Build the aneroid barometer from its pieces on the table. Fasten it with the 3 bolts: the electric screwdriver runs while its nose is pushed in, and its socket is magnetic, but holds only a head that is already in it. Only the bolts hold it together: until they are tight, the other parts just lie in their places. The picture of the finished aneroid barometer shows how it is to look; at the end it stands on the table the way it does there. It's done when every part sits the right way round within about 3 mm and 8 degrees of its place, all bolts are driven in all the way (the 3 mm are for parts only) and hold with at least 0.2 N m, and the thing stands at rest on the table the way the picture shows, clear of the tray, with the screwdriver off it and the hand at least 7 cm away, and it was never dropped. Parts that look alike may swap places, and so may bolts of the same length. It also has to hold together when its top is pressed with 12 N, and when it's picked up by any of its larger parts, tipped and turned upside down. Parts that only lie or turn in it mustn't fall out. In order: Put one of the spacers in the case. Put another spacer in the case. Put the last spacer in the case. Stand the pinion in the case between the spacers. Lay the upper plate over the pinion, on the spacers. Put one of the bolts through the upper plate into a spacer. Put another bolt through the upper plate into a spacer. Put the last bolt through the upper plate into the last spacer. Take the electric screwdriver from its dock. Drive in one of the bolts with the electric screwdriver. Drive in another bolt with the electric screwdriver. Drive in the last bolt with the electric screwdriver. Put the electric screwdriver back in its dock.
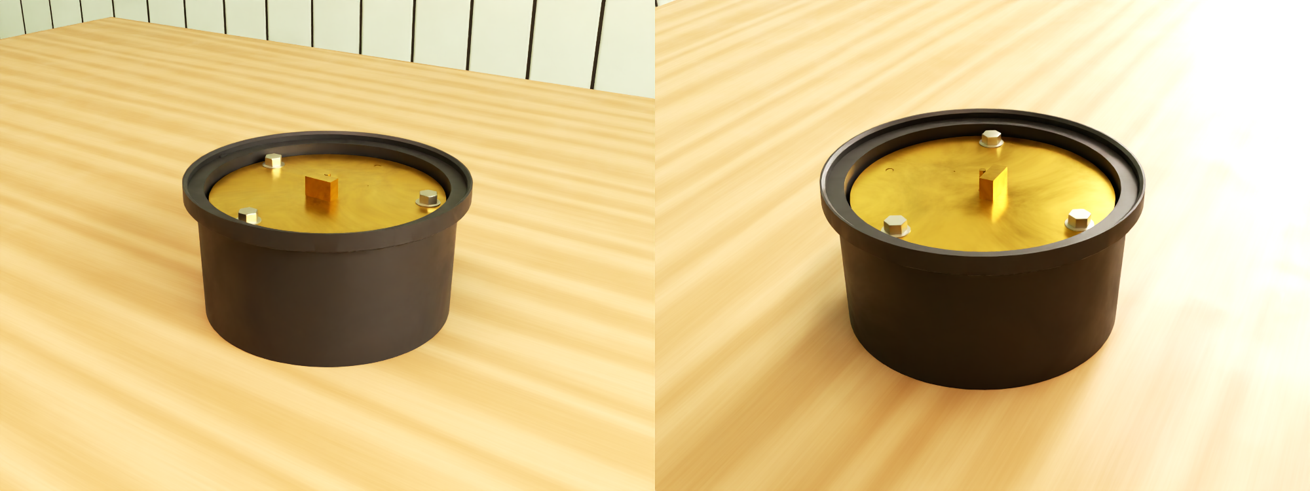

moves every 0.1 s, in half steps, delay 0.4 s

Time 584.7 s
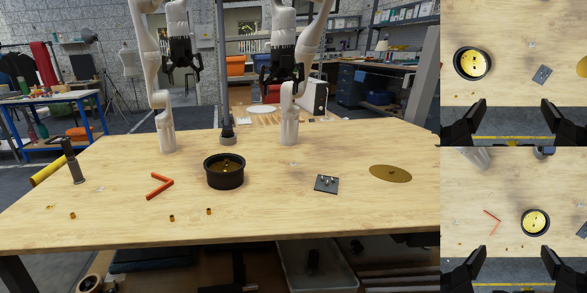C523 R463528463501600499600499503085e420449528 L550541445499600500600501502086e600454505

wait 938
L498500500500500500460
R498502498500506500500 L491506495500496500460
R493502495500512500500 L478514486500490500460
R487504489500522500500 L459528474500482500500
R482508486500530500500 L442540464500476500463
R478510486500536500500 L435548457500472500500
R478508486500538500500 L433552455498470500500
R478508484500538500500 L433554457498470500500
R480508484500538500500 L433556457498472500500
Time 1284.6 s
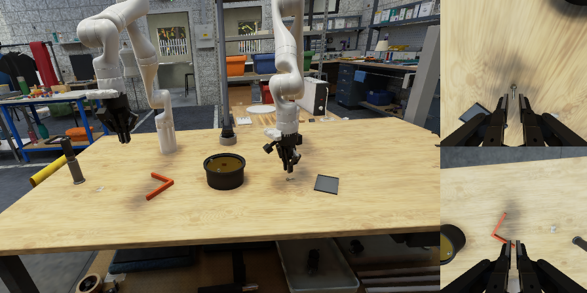C523 R417565427499600500400499504008e420455499 L557611442510599502466501594018e562466483

hold
L500502500
hold
L500500500
hold
hold
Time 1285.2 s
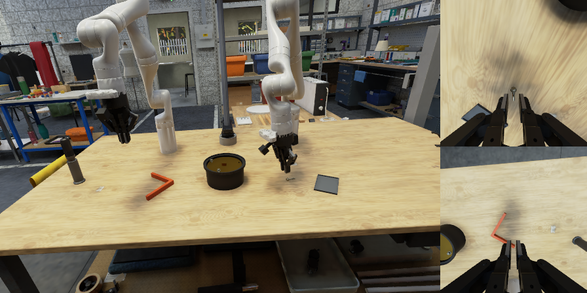C523 R417565427499600500400499505008e420455499 L556611441513599503466501594018e557468483

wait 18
L500508500
L502518500500502500500
L504534504
L506542501500504502500
L506540503
L504530502500502500500
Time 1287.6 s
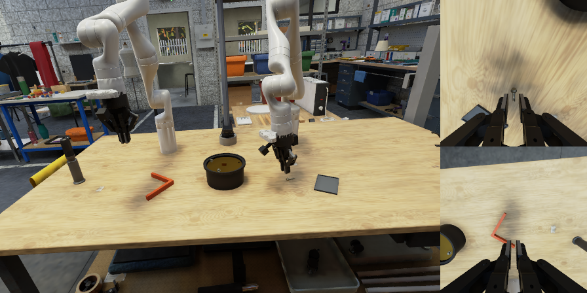C523 R417565427499600500400499504008e420455499 L556613442513599504466501594018e557469481

L498518500
L500510498
L500504498
hold
hold
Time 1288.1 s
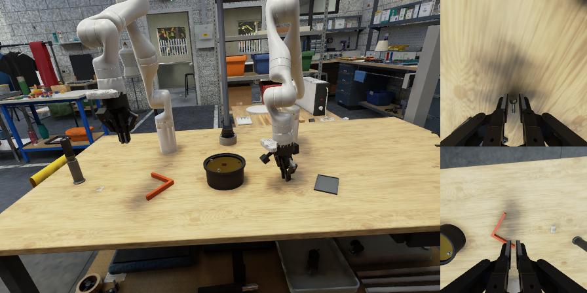C523 R417565427499600500400499504008e420455499 L557622442513599504468501595018e555473476

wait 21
L500500500500500500482
hold
hold
hold
hold
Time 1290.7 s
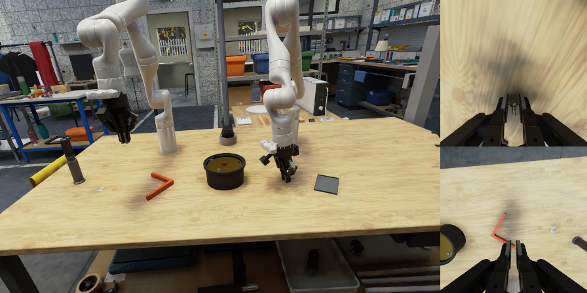C523 R417565427499600500400499504008e420455499 L557622442513599503468501595018e555473475

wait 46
L500498500
L500492500
L500484500
L500468500e502482522
L500454500
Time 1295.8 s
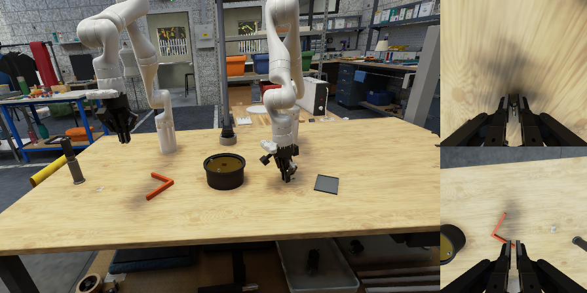C523 R417565427499600500400499504008e420455499 L557622442513599503468501595013e555473475

L496448500498500504500
L492452501499502508500
L480458504496506517500
L471462507493508525500
L465468510491508531500
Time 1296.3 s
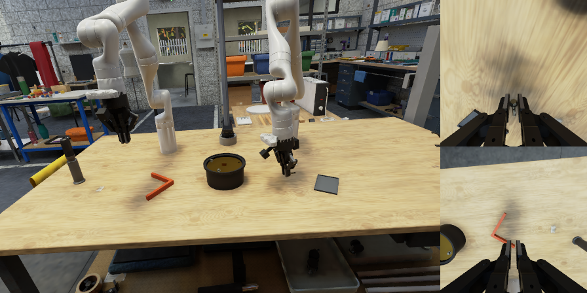C523 R417565427499600500400499504008e420455499 L556613442512599503468501595013e558468482

L463470510492508535500
L463472510492510537500
L463474508492510537500
L465478508492510535500e593496500
L465480508492508535500
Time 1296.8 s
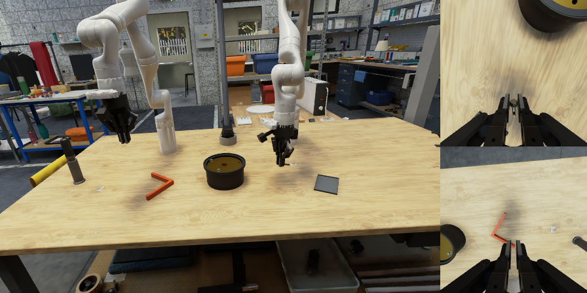C523 R417565427499600500400499504008e420455499 L549603444490599496475501597013e573460490

L465482508494508535500e607516484
L465484508496510537500
L465484508496510537500
L463486510496510539500
L461486508496510539500
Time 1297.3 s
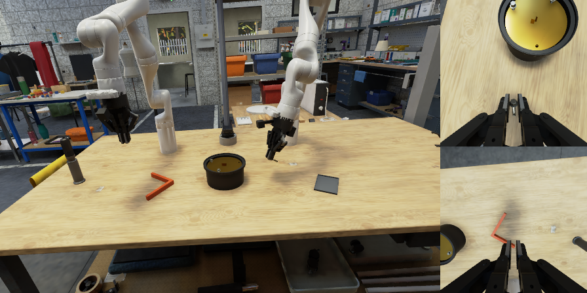C523 R417565427499600500400499504008e420455499 L539597446461592491483502598013e595459490

L463488508496510539500
L463490508496510539500
L463492510498510538500
L463492510500510538500
L463494510500510538500
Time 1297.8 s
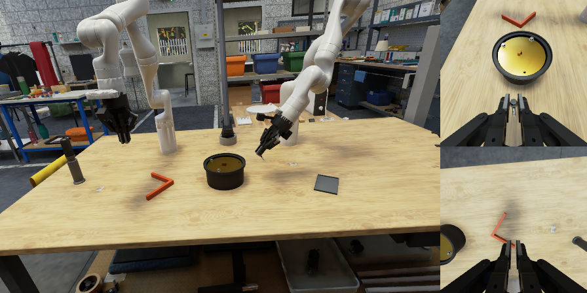C523 R417565427499600500400499504008e420455499 L529594448433574493492502600013e625473481

L465496508500508538500
L465498510500510536500
L467500510500510534500
L471506511501508530500
L479512506500506522500
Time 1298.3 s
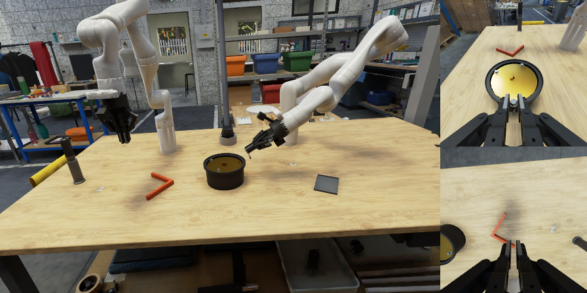C523 R417565427499600500400499504008e420455499 L519592451412548499500502600014e652507468

L488518505501504512500
L496518500
L498512500
L500506500
hold
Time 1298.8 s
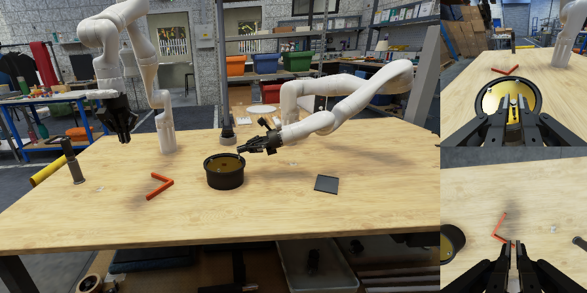C523 R417565427499600500400499504008e420455499 L513594453404527506507503600014e659537463

hold
hold
hold
hold
hold
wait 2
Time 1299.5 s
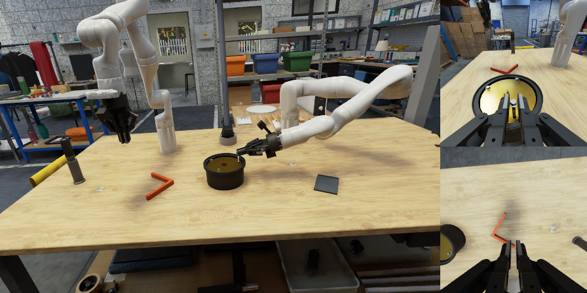C523 R417565427499600500400499504008e420455499 L513595453404527506507502600013e659539462

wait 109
L500500500500500502500
L500504500
L500506500
L500506500
L500506500
L500506500
L500506500
L500500500
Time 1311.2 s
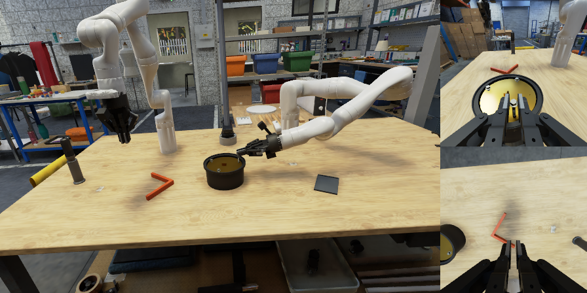C523 R417565427499600500400499504008e420455499 L513596453404526506507502600013e660541462

hold
hold
hold
hold
hold
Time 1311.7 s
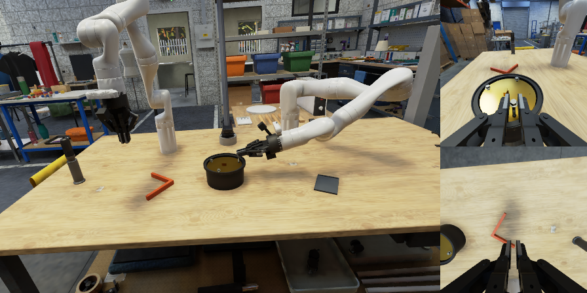C523 R417565427499600500400499504008e420455499 L513597453404526506507502600013e660541462

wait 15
L500498500
L500496500
L500494500
hold
hold
hold
hold
